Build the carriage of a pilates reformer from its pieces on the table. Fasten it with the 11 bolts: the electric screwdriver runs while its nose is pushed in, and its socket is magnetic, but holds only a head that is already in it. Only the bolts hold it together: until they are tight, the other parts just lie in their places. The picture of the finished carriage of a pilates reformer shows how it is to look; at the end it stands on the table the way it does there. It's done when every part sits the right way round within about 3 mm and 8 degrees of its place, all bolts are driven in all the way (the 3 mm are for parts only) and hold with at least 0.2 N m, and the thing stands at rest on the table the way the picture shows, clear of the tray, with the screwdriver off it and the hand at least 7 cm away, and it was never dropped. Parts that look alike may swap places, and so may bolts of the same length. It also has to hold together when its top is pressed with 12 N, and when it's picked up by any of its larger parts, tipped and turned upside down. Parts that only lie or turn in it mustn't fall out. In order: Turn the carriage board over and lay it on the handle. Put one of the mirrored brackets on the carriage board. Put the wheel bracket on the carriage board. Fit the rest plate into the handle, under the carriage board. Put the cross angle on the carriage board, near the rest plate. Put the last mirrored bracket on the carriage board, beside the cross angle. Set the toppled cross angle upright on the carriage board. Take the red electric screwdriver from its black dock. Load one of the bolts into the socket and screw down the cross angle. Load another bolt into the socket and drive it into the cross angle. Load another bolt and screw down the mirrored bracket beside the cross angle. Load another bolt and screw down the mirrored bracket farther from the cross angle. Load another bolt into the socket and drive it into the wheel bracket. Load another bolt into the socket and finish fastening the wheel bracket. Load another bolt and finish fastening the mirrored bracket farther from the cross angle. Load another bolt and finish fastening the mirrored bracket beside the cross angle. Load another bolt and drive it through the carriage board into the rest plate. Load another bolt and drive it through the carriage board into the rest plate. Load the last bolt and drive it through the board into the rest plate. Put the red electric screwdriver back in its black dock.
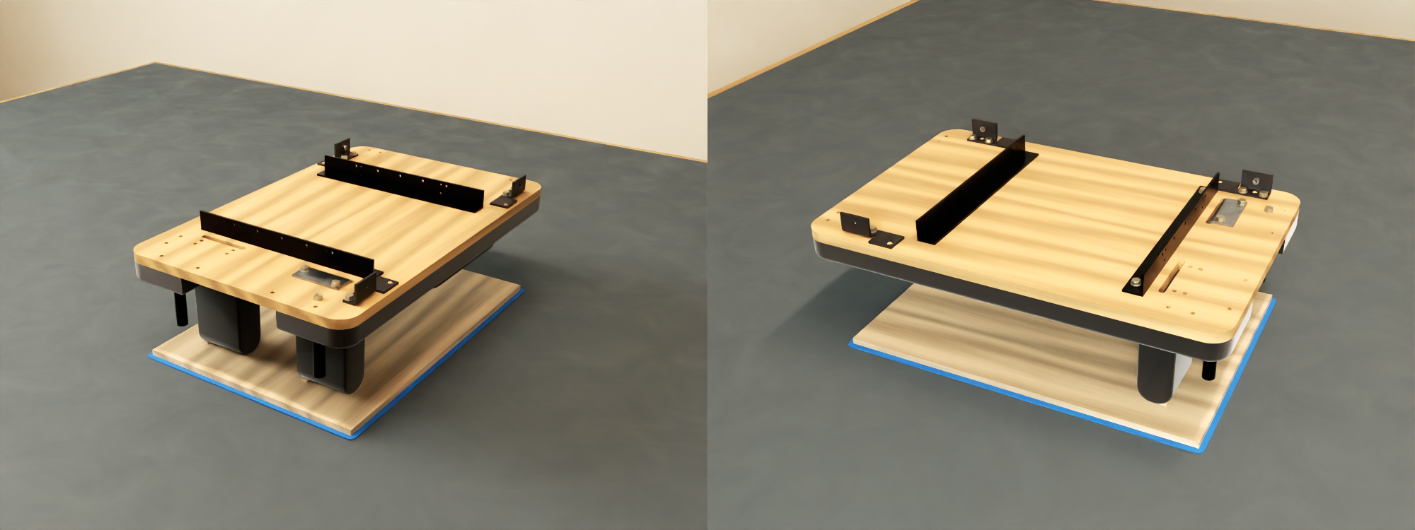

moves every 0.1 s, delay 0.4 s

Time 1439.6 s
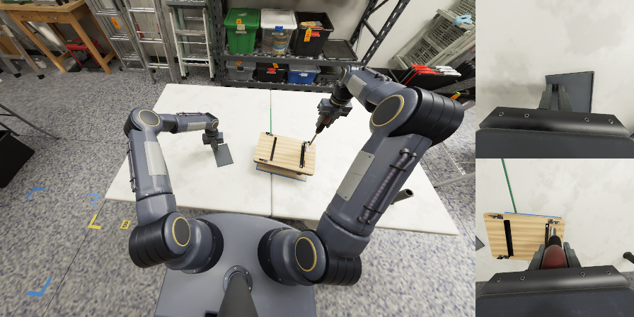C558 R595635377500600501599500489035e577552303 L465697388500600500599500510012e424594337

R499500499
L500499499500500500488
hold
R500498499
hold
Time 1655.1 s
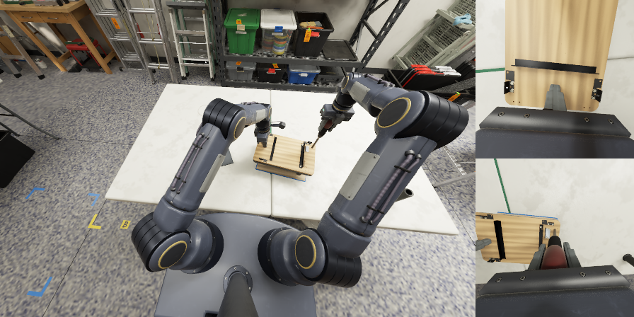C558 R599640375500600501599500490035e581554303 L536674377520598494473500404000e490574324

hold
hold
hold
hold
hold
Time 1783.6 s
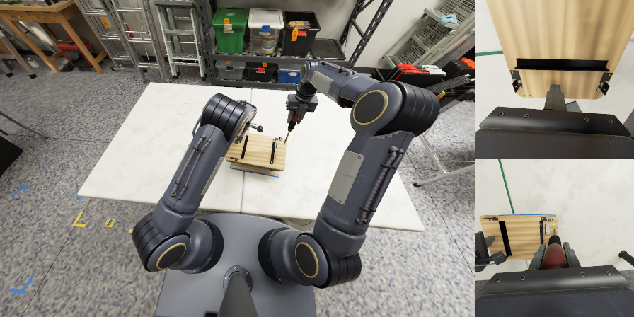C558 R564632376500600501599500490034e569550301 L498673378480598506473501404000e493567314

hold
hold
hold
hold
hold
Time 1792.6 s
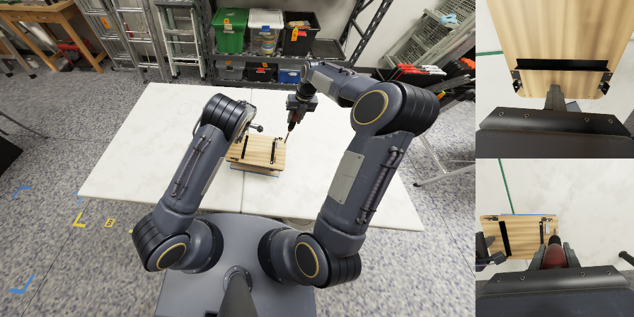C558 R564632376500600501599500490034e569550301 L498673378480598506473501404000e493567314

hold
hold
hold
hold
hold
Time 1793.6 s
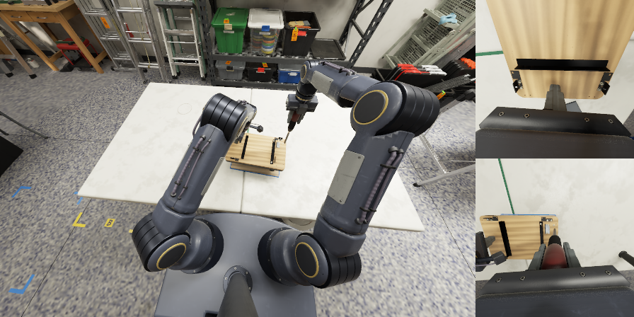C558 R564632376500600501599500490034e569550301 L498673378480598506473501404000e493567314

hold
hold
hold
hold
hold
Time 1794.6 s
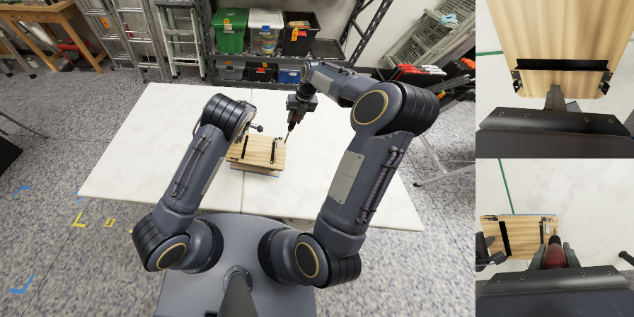C558 R564632376500600501599500490034e569550301 L498673378480598506473501404000e493567314

hold
hold
hold
hold
hold
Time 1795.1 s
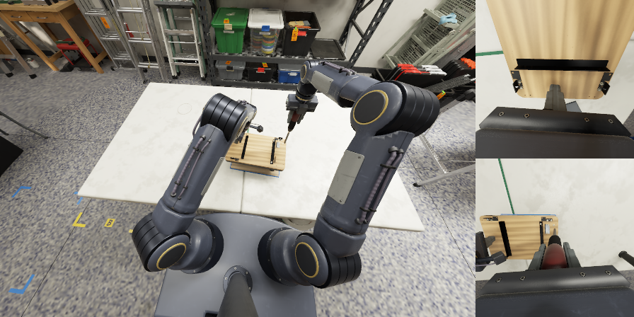C558 R564632376500600501599500490034e569550301 L498673378480598506473501404000e493567314

hold
hold
hold
hold
hold
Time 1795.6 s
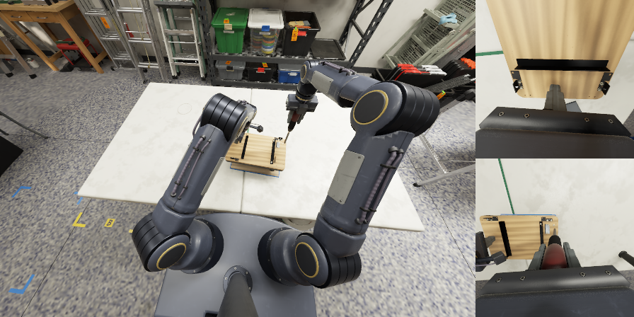C558 R564632376500600501599500490034e569550301 L498673378480598506473501404000e493567314

hold
hold
hold
hold
hold
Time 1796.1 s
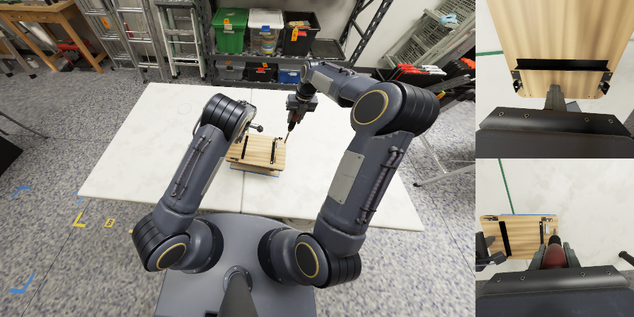C558 R564632376500600501599500490034e569550301 L498673378480598506473501404000e493567314

hold
hold
hold
hold
hold
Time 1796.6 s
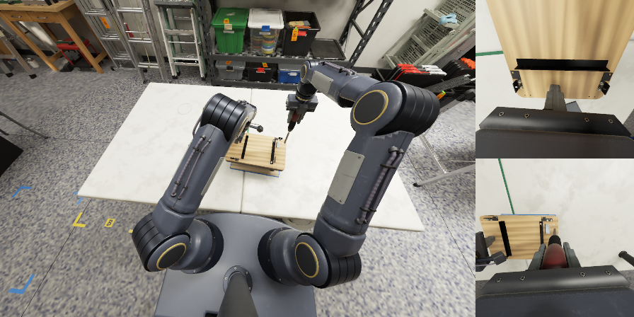C558 R564632376500600501599500490034e569550301 L498673378480598506473501404000e493567314

hold
hold
hold
hold
hold
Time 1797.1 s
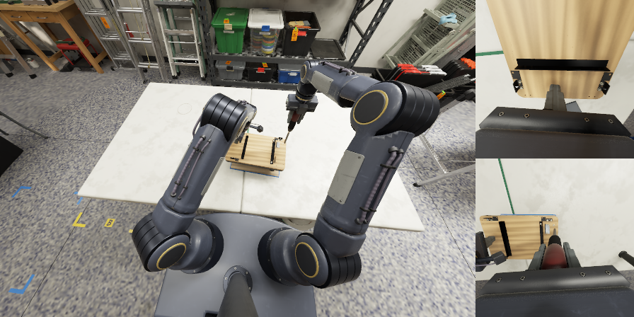C558 R564632376500600501599500490034e569550301 L498673378480598506473501404000e493567314

hold
hold
hold
hold
hold
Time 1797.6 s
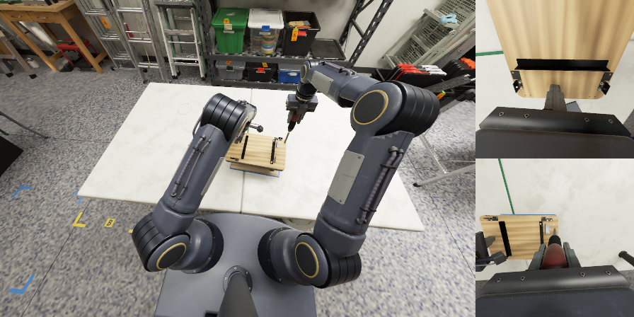C558 R564632376500600501599500490034e569550301 L498673378480598506473501404000e493567314

hold
hold
hold
hold
hold
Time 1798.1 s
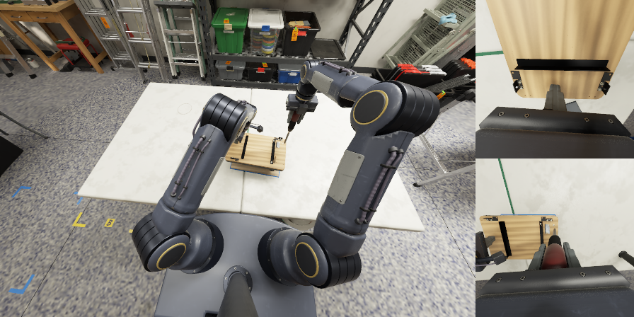C558 R564632376500600501599500490034e569550301 L498673378480598506473501404000e493567314

hold
hold
hold
hold
hold
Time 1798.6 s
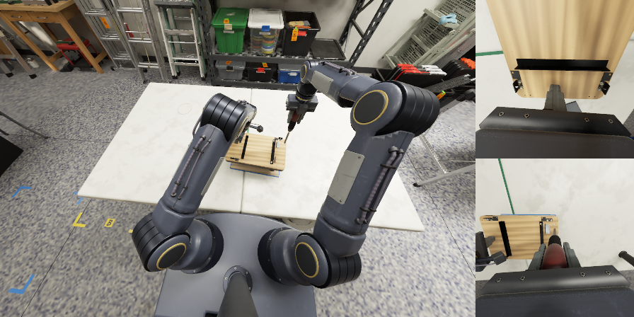C558 R564632376500600501599500490034e569550301 L498673378480598506473501404000e493567314

hold
hold
hold
hold
hold
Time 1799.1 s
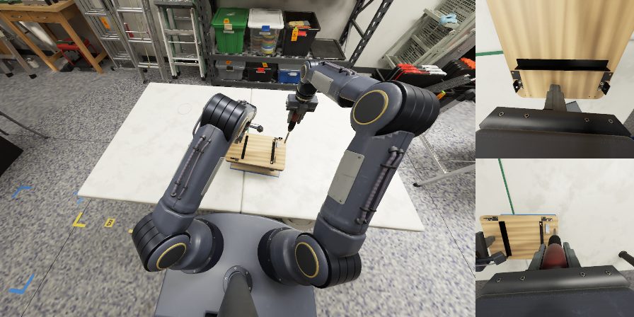C558 R564632376500600501599500490034e569550301 L498673378480598506473501404000e493567314

hold
hold
hold
hold
hold
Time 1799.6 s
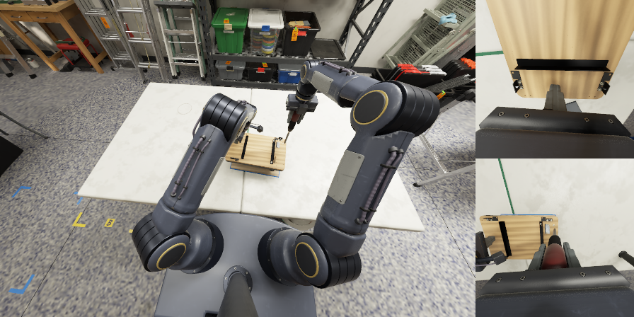C558 R564632376500600501599500490034e569550301 L498673378480598506473501404000e493567314

hold
hold
hold
hold
hold
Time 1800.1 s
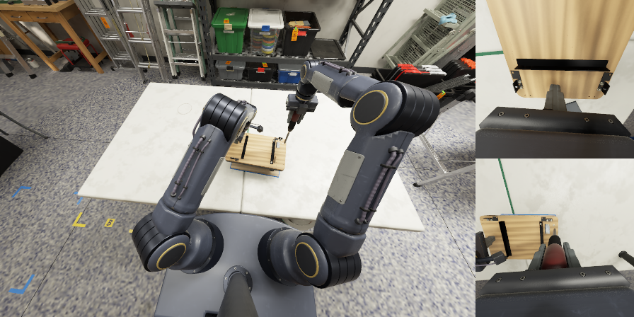C558 R564632376500600501599500490034e569550301 L498673378480598506473501404000e493567314

hold
hold
hold
hold
hold
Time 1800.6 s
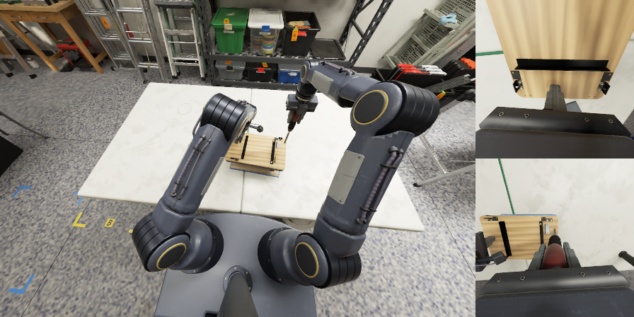C558 R564632376500600501599500490034e569550301 L498673378480598506473501404000e493567314

hold
hold
hold
hold
hold
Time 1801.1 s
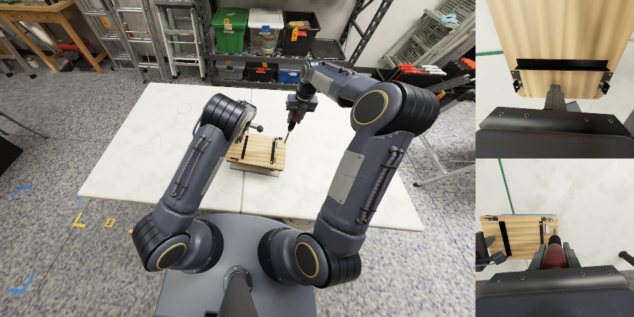C558 R564632376500600501599500490034e569550301 L498673378480598506473501404000e493567314

hold
hold
hold
hold
hold
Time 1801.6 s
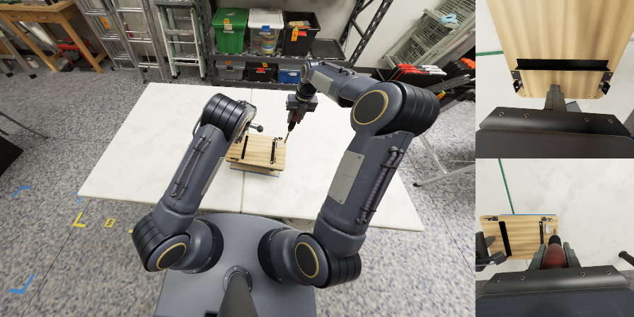C558 R564632376500600501599500490034e569550301 L498673378480598506473501404000e493567314

hold
hold
hold
hold
hold
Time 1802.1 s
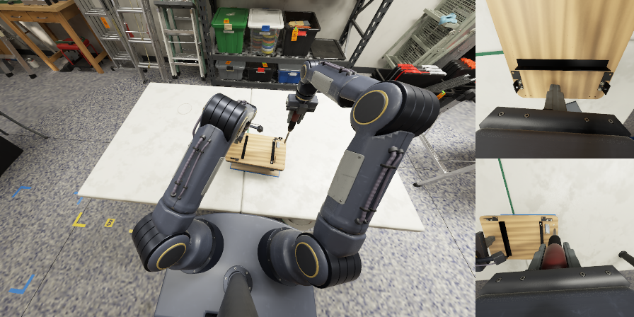C558 R564632376500600501599500490034e569550301 L498673378480598506473501404000e493567314

hold
hold
hold
hold
hold
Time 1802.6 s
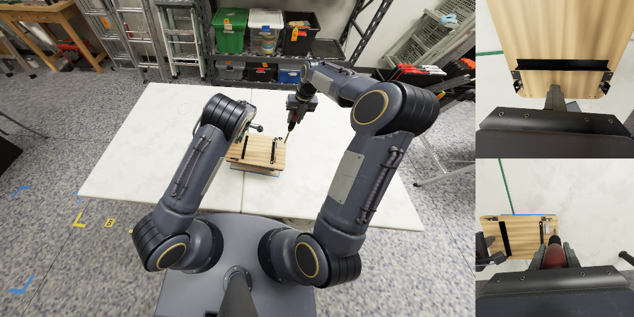C558 R564632376500600501599500490034e569550301 L498673378480598506473501404000e493567314

hold
hold
hold
hold
hold
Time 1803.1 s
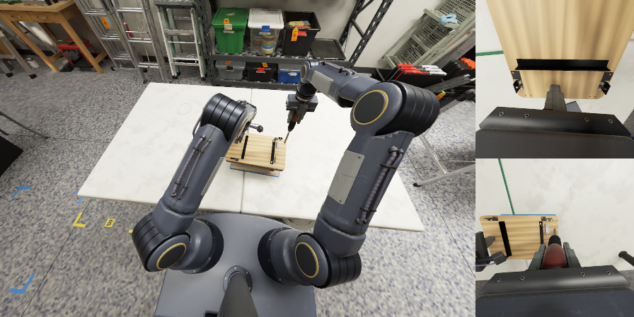C558 R564632376500600501599500490034e569550301 L498673378480598506473501404000e493567314

hold
hold
hold
hold
hold
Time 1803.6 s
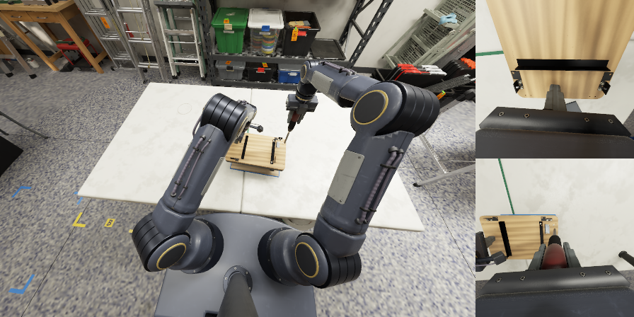C558 R564632376500600501599500490034e569550301 L498673378480598506473501404000e493567314

hold
hold
hold
hold
hold
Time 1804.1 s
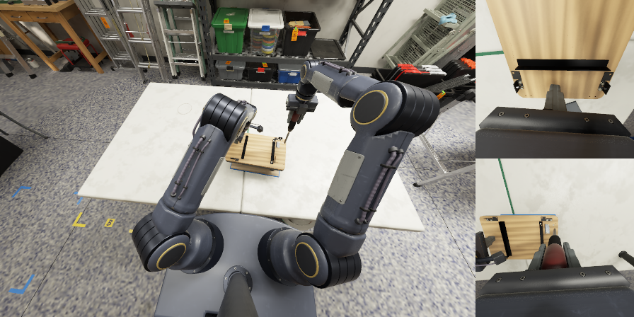C558 R564632376500600501599500490034e569550301 L498673378480598506473501404000e493567314

hold
hold
hold
hold
hold
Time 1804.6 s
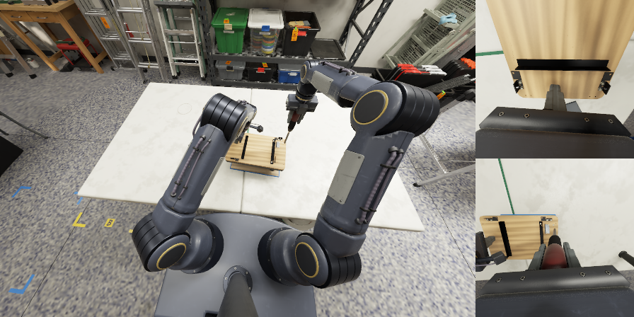C558 R564632376500600501599500490034e569550301 L498673378480598506473501404000e493567314

hold
hold
hold
hold
hold
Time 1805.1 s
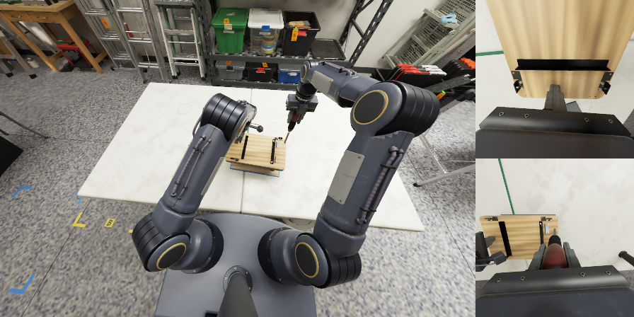C558 R564632376500600501599500490034e569550301 L498673378480598506473501404000e493567314

hold
hold
hold
hold
hold
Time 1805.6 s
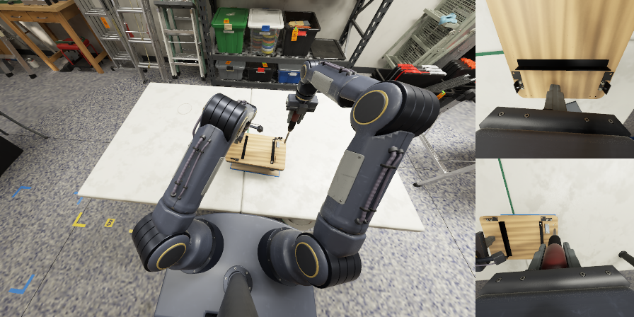C558 R564632376500600501599500490034e569550301 L498673378480598506473501404000e493567314

hold
hold
hold
hold
hold
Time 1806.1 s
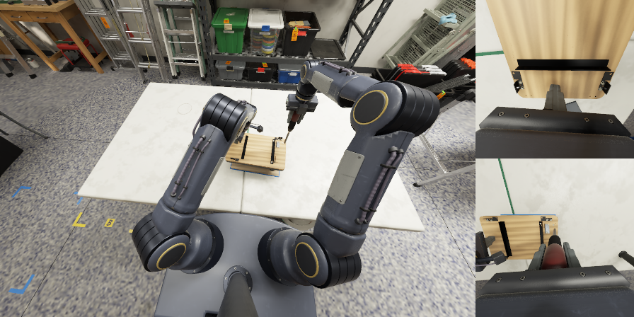C558 R564632376500600501599500490034e569550301 L498673378480598506473501404000e493567314

hold
hold
hold
hold
hold
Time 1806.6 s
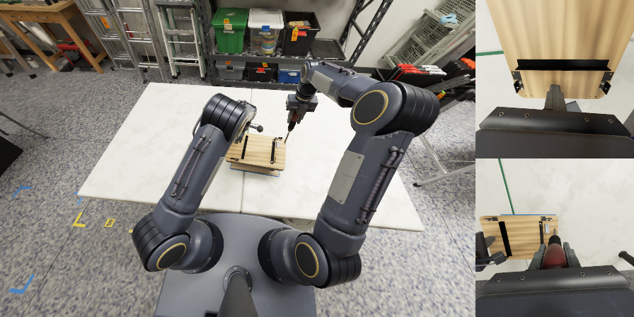C558 R564632376500600501599500490034e569550301 L498673378480598506473501404000e493567314

hold
hold
hold
hold
hold
